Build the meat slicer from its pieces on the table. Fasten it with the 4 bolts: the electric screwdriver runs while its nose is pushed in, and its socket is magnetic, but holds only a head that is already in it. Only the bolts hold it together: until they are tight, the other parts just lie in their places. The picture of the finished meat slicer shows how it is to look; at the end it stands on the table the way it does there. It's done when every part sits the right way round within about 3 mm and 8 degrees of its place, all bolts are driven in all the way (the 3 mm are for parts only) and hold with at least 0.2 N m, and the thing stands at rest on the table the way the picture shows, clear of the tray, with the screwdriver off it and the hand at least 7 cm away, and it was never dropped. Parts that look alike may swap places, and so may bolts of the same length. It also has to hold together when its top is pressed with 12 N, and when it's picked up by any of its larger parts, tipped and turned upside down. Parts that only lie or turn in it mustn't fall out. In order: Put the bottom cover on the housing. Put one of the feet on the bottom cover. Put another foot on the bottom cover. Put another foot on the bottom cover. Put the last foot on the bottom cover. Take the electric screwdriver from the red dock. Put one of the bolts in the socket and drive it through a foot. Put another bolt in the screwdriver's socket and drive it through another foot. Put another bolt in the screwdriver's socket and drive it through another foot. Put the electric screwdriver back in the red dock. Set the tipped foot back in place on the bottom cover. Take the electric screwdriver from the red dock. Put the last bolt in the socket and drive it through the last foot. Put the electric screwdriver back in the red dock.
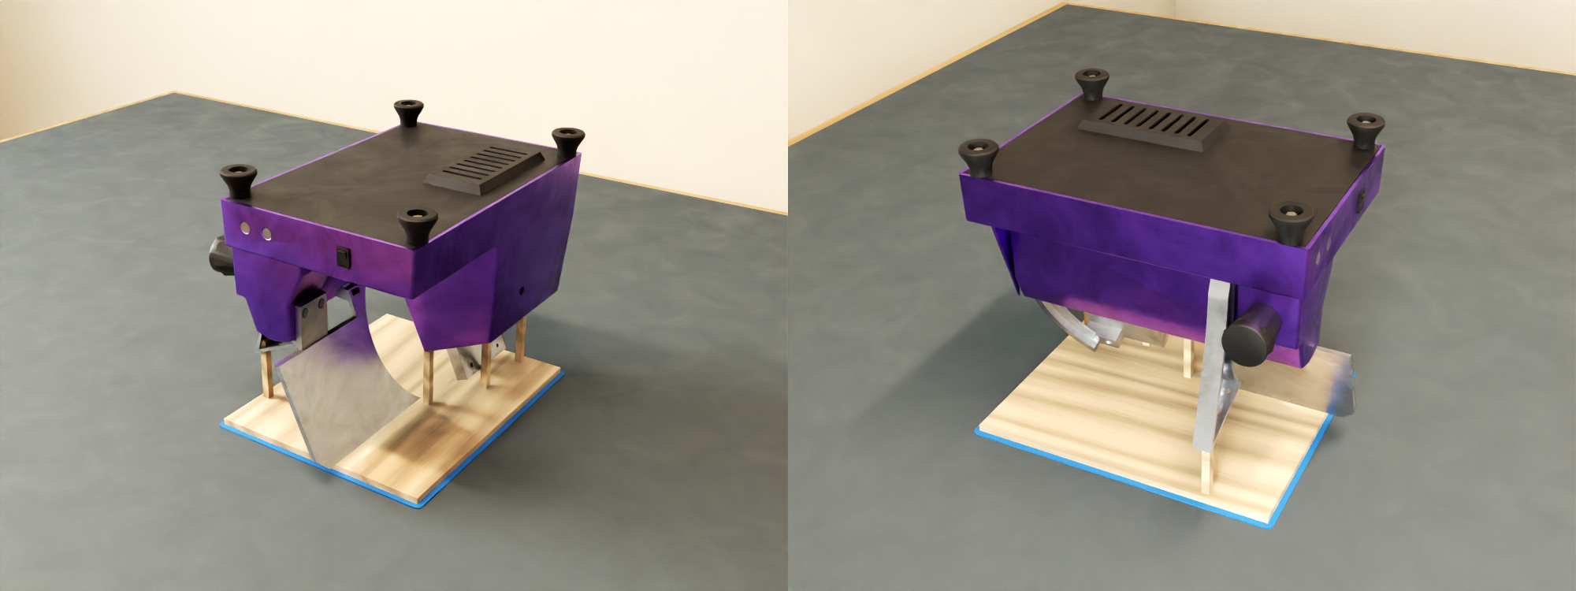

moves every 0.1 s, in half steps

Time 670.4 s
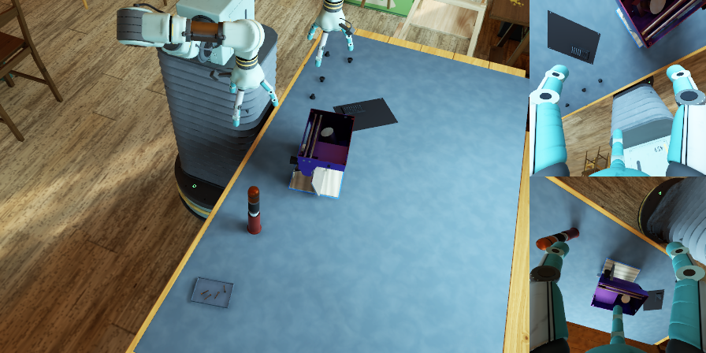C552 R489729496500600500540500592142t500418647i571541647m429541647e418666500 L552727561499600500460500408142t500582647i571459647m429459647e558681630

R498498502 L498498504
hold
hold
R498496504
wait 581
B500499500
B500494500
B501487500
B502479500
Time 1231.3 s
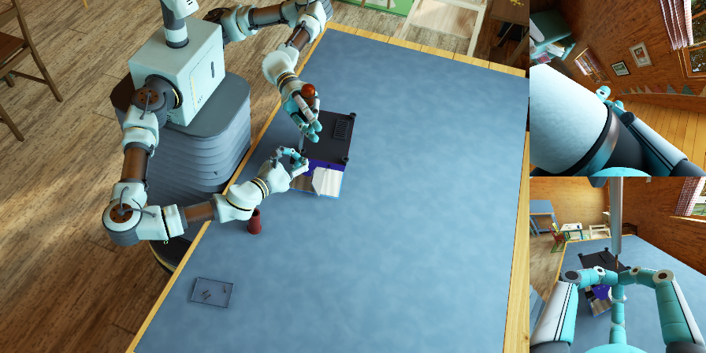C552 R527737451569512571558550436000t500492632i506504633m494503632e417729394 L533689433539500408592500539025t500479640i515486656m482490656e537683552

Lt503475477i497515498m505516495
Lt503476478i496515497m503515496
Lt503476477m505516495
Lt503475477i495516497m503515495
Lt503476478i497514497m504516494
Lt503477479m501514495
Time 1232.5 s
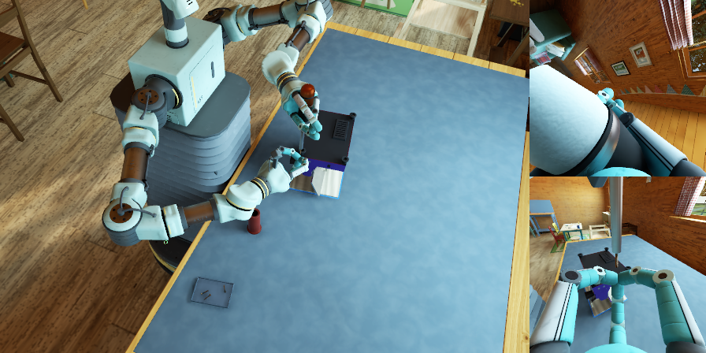C552 R527737451569512571558550436000t500492632i506504633m494503632e417729394 L533689433539500408592500539016t500483642i510489654m486493653e537683552

Lt503473476i502511499m494510500
Lt503475476i501512499m496511499
Lt503476477i502512499
Lt503476478i502512499m497512499
Lt503478479
Lt503476478
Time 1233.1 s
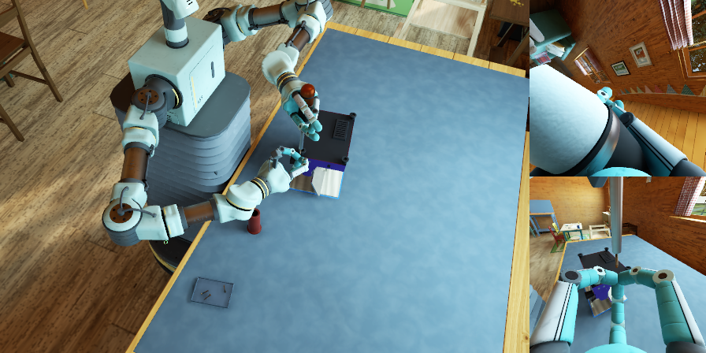C552 R527737451569512571558550436000t500492632i506504633m494503632e417729394 L533689433539500408592500539021t500481641i512488655m484491655e537683552

Lt503474476i502512499m499513498
Lt503474476m501514498
Lt503473476
Lt503475477m501514498
Lt503474476
Lt503473475m502515497
Lt503473475m502515497
Lt503475476i500513499m502515497
Lt503477477m502515497
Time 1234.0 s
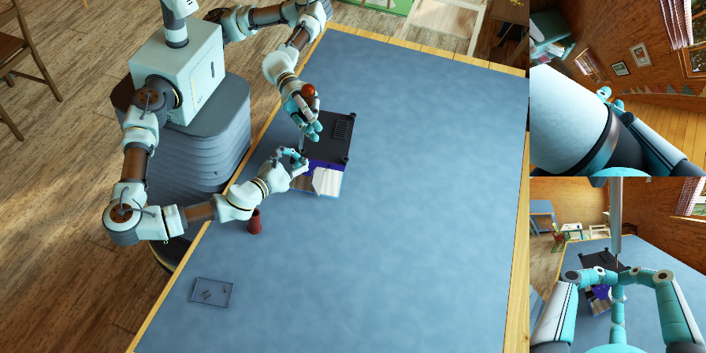C552 R527737451569512571558550436000t500492632i506504633m494503632e417729394 L533689433539500408592500539024t500477638i515487656m484492656e537683552

Lt503477478i500514498
Lt503477478i499514498
Lt503478479i497515498m502515497
Lt503477478i495516497
Lt503476478
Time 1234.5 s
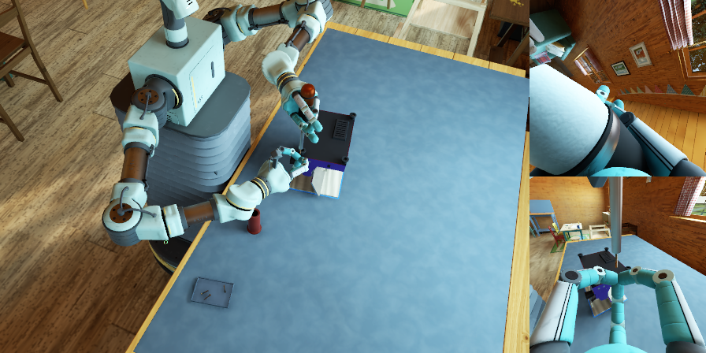C552 R527737451569512571558550436000t500492632i506504633m494503632e417729394 L533689433539500408592500539024t500478639i515486656m484492656e537683552

Lt503477479i498515497m503515497
Lt503476478i499514497
Lt503474476i498514497m503515496
Lt503474476i498514497m502515497
Lt503475477i498514497m502515496
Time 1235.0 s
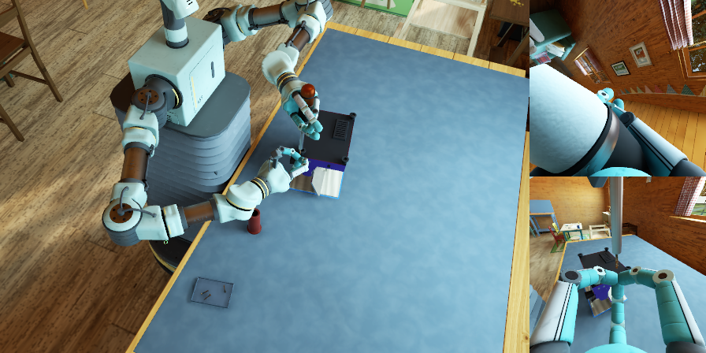C552 R527737451569512571558550436000t500492632i506504633m494503632e417729394 L533689433539500408592500539019t500478639i510489654m486493655e537683552

Lt503477479m501514497
Lt503477479
Lt503475477m501514497
Lt503474476i501511499
Lt503474476
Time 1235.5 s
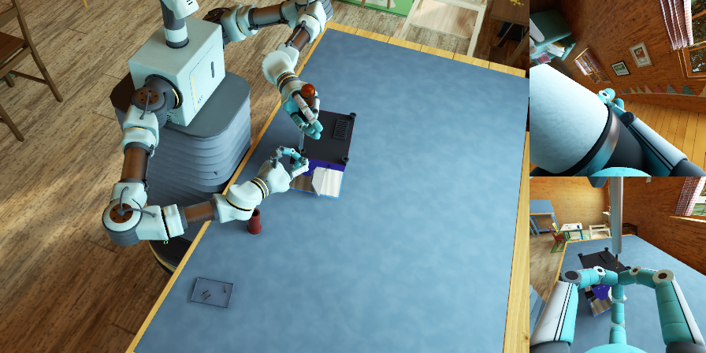C552 R527737451569512571558550436000t500492632i506504633m494503632e417729394 L533689433539500408592500539017t500478638i509490654m487494654e537683552

Lt503476477
Lt503478479i501511499
Lt503478479i501511499m500513498
Lt503478479i502511500m499513498
Lt503478480i502510500m499513498
Lt503478480i502511499m498513498
